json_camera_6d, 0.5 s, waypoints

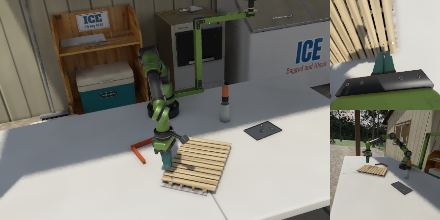R 11 204 1243, 12 88 46, -37 47 -80, 6. Camera 1622, -8 -87 -49
{"arm": {"position": [0.011, 0.204, 1.243], "rotation": [0.922, 0.076, -0.380, -0.369, 0.473, -0.800], "gripper": 0.006}}

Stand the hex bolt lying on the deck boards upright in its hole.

{"arm": {"position": [0.023, 0.212, 1.242], "rotation": [0.930, 0.179, -0.321, -0.367, 0.483, -0.795], "gripper": 0.000}}
